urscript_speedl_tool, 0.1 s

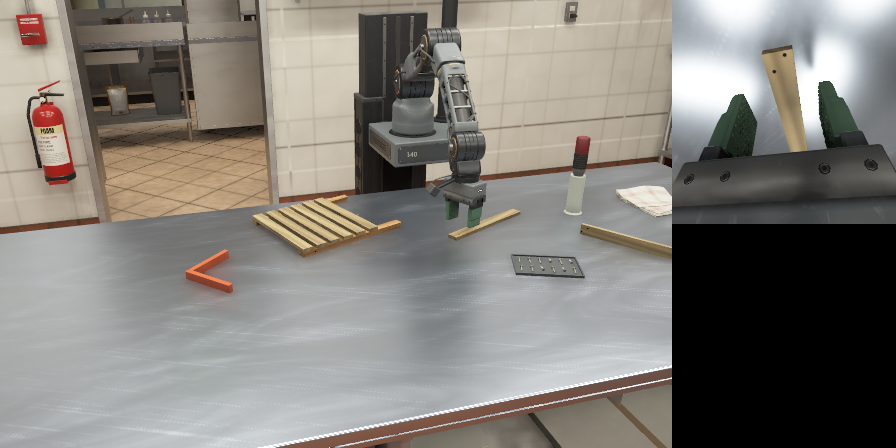R 312 588 1390, 0 100 -1, -62 1 79, 59. Base. Camera 638, -1 40 92, 100 2 0

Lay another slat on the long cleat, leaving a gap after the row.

speedl(in_tool([-0.010, 0.003, 0.040, 0.00, 0.00, 0.00]), a=5)
rq_move(118)
set_base([0.000, 0.000, 0.00])
